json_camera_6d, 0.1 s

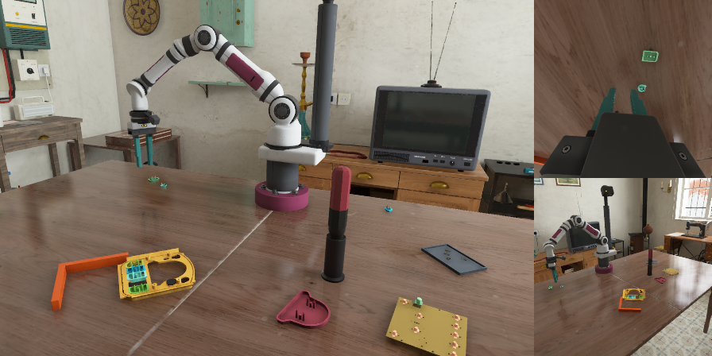R -411 -52 1208, -2 96 29, 72 -19 66, 27. Camera 416, 2 -95 -30
{"arm": {"position": [-0.411, -0.052, 1.208], "rotation": [-0.690, -0.223, 0.689, 0.724, -0.189, 0.663], "gripper": 0.027}}

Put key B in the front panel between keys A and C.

{"arm": {"position": [-0.420, -0.064, 1.259], "rotation": [-0.714, -0.224, 0.663, 0.700, -0.200, 0.686], "gripper": 0.027}}
